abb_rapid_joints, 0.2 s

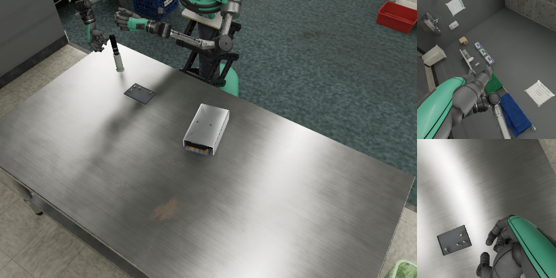R joints 99 26 -63 43 91 -89 75, 694 -150 209, -21 82 -53, 53 -36 -77, 5, tips 18 33 106, 18 62 108, 6 44 74, -10 40 66, -21 39 60. L joints 66 20 -37 90 108 -31 42, 593 -80 388, -26 -95 18, -96 24 -13, 0, tips 64 -96 80, 23 -80 105, 5 -84 111, -14 -78 105, -32 -69 91. Torso joints 171. Base. Camera 1686 1140 1349, -53 -35 -77, -55 83 -1
T_ROB_R: MoveAbsJ [99.1,25.8,-62.8,42.7,91.3,-89.0,74.5], vmax, fine, tool0;
T_ROB_R: g_MoveTo 5.1;
T_ROB_R: Set_thumb [17.9,32.6,106.4];
T_ROB_R: Set_index [18.3,61.7,107.6];
T_ROB_R: Set_middle [6.3,43.6,74.0];
T_ROB_R: Set_ring [-9.6,39.9,66.2];
T_ROB_R: Set_little [-21.4,38.8,59.8];
T_ROB_L: MoveAbsJ [65.8,19.8,-36.8,90.0,107.7,-30.8,41.8], vmax, fine, tool0;
T_ROB_L: g_MoveTo 0.0;
T_ROB_L: Set_thumb [64.4,-96.0,79.9];
T_ROB_L: Set_index [22.6,-80.1,104.8];
T_ROB_L: Set_middle [4.9,-84.3,110.7];
T_ROB_L: Set_ring [-13.7,-77.7,105.3];
T_ROB_L: Set_little [-31.8,-68.8,91.1];
Set_torso [170.7];
Set_base [0.0,0.0,0.0];

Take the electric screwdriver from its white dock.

T_ROB_R: MoveAbsJ [99.2,25.5,-62.9,42.4,91.2,-89.0,74.6], vmax, fine, tool0;
T_ROB_R: g_MoveTo 5.5;
T_ROB_R: Set_thumb [18.0,32.6,105.6];
T_ROB_R: Set_index [18.2,61.9,107.7];
T_ROB_R: Set_middle [6.3,43.6,74.4];
T_ROB_R: Set_ring [-9.6,40.0,65.8];
T_ROB_R: Set_little [-21.1,38.9,59.5];
T_ROB_L: MoveAbsJ [65.6,19.8,-36.5,90.0,108.1,-31.0,41.5], vmax, fine, tool0;
T_ROB_L: Set_thumb [63.5,-95.9,79.7];
T_ROB_L: Set_index [22.6,-80.2,104.9];
T_ROB_L: Set_middle [4.9,-84.5,110.7];
T_ROB_L: Set_ring [-13.7,-77.8,105.3];
T_ROB_L: Set_little [-31.9,-68.9,91.1];
Set_base [0.2,-41.8,0.1];
